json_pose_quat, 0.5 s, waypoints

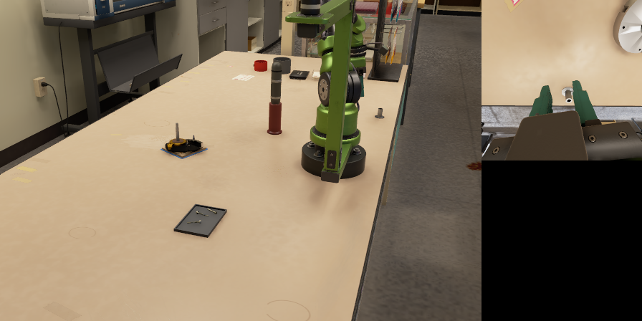R -6 -429 89, -16 -3 -99, 22 -98 -1, 34. Camera -180 1260 576, 30 -86 -41, -94 -33 0
{"arm": {"position": [-0.006, -0.429, 0.089], "rotation": [0.005, 0.991, 0.110, -0.082], "gripper": 0.034}}

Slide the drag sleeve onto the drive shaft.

{"arm": {"position": [-0.079, -0.450, 0.047], "rotation": [0.011, 0.992, 0.085, -0.093]}}
